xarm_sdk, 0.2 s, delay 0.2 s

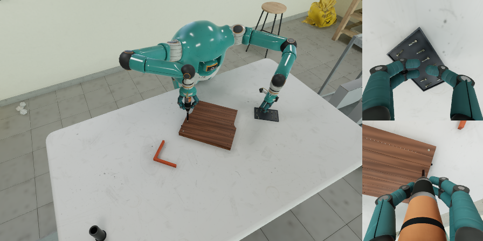R 400 -287 171, 1 1 -100, -49 -87 -2, 26, tips 0 -22 145, 12 21 146, -12 21 146. L 532 196 32, 1 -4 -100, -24 97 -4, 9, tips 0 14 129, 12 -13 131, -12 -13 131. Base. Camera 1151 -687 1065, -58 27 -77, 44 90 -1
right.set_servo_cartesian([399.7, -286.7, 171.1, -179.1, -0.4, -29.4])
right.set_gripper_position(175)
right.move_thumb(0.0, -22.0, 145.1)
right.move_index(11.5, 21.0, 146.2)
right.move_middle(-11.5, 20.9, 145.9)
left.set_servo_cartesian([532.5, 196.1, 31.9, -177.6, -0.2, -166.2])
left.set_gripper_position(64)
left.move_thumb(0.0, 13.9, 129.3)
left.move_index(11.5, -12.6, 130.7)
left.move_middle(-11.5, -12.6, 130.8)
base.move(0.0, 0.0, 0.0)

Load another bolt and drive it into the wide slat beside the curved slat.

right.set_servo_cartesian([399.4, -286.4, 171.8, -179.1, -0.4, -29.4])
right.set_gripper_position(75)
right.move_thumb(0.0, -5.1, 138.1)
right.move_index(11.5, 8.8, 142.2)
right.move_middle(-11.5, 9.0, 141.9)
left.set_servo_cartesian([535.9, 200.4, 4.1, -179.6, 0.0, -156.5])
left.move_thumb(0.0, 14.0, 129.2)
left.move_index(11.5, -12.3, 130.4)
left.move_middle(-11.5, -12.6, 130.7)
